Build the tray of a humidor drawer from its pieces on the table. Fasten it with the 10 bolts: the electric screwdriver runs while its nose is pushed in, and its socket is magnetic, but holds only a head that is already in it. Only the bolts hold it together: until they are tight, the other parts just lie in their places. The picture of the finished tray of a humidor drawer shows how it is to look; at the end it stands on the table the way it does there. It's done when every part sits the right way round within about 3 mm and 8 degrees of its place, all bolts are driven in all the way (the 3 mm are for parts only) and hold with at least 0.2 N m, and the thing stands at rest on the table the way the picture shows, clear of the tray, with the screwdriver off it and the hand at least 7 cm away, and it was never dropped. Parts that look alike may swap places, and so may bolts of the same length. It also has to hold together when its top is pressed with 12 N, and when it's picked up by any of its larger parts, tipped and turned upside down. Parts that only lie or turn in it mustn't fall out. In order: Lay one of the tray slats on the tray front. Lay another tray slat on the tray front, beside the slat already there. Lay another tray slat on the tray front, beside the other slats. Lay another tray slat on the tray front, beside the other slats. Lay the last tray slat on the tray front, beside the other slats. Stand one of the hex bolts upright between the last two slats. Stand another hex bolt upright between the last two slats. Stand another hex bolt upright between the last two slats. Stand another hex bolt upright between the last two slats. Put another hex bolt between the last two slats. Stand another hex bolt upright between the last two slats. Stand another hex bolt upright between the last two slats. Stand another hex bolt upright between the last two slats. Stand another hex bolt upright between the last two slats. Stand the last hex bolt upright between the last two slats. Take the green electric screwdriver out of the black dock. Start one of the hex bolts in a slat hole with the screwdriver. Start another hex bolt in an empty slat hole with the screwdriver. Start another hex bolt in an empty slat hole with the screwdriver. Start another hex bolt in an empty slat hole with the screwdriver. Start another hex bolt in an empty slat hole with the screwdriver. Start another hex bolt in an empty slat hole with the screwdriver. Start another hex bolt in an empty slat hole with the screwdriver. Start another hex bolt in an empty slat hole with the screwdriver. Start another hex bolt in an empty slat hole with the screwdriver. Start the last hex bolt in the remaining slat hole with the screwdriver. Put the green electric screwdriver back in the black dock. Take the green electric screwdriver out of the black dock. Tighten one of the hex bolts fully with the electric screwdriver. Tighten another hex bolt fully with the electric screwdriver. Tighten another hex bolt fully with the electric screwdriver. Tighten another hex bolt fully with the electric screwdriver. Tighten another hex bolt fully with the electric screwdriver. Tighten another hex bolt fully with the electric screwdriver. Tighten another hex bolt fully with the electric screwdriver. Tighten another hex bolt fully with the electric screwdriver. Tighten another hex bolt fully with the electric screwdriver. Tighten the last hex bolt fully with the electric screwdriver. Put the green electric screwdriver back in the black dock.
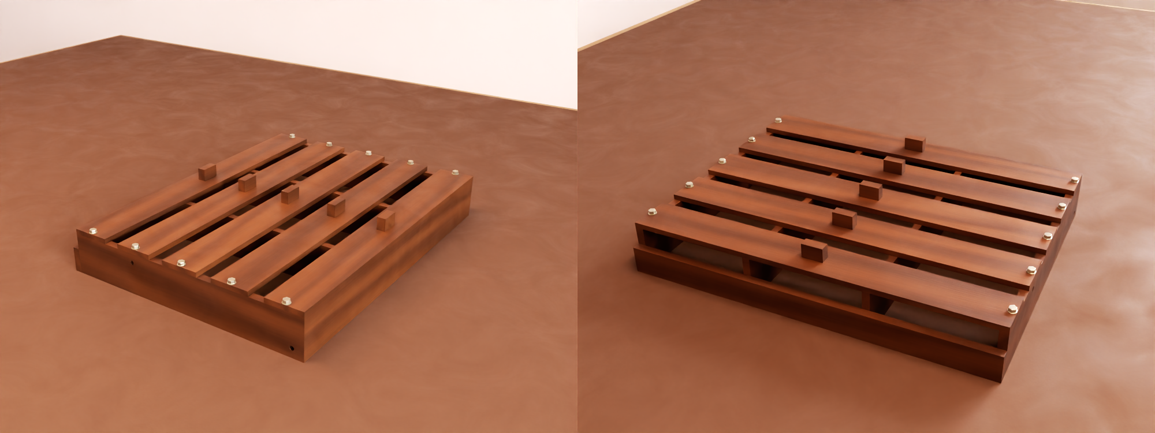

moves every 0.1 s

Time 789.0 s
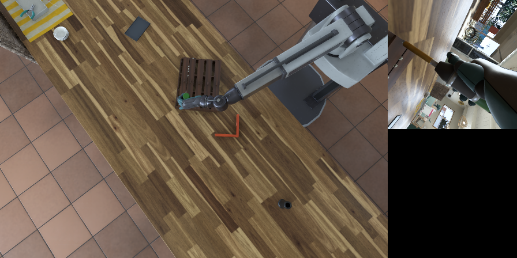C578 R477815367440525576424513436000t565597578i521545588m505536583r489535578l472542574e548790359

hold
hold
hold
hold
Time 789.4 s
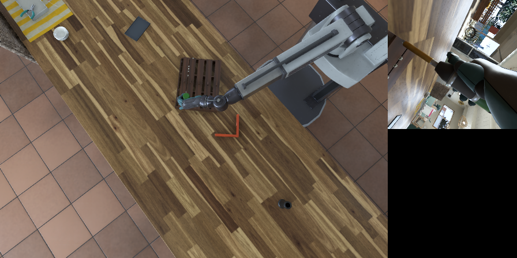C578 R477815367440525576424513436000t565597578i521545588m505536583r489535578l472542574e548790359

hold
hold
hold
hold
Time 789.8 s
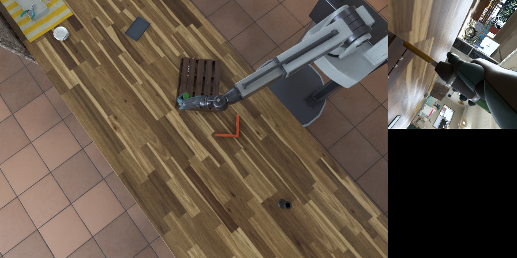C578 R477815367440525576424513436000t565597578i521545588m505536583r489535578l472542574e548790359

hold
hold
hold
hold
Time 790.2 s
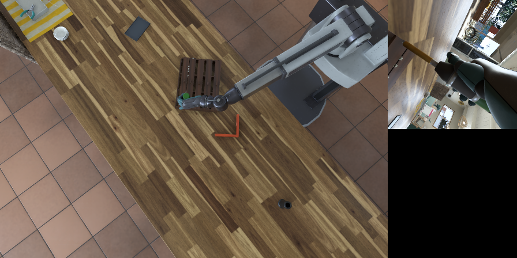C578 R477815367440525576424513436000t565597578i521545588m505536583r489535578l472542574e548790359

hold
hold
hold
hold
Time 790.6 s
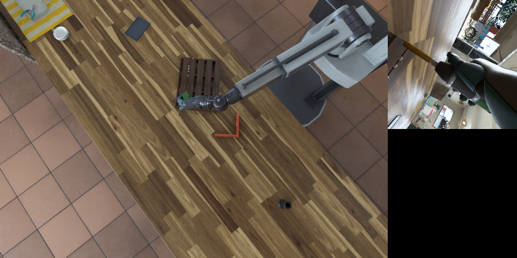C578 R477815367440525576424513436000t565597578i521545588m505536583r489535578l472542574e548790359

hold
R499501500
R499503501
R498505501
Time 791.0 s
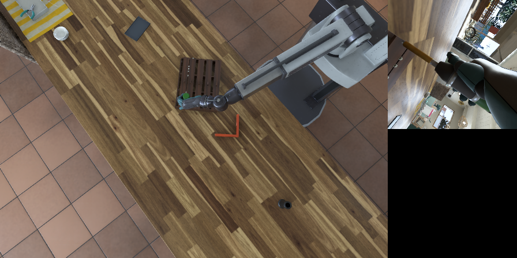C578 R477816367440525576425513436000t565597578i521545588m505535583r489535578l472542574e548790359

R498505501
R498504501500500500500
R498504501
hold
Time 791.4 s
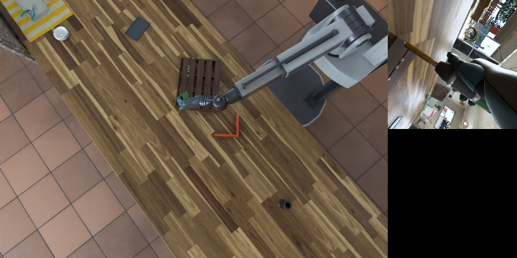C578 R476817367440527575425512435000t564597578i521545588m505535583r489535578l472542574e548790359

hold
hold
hold
hold
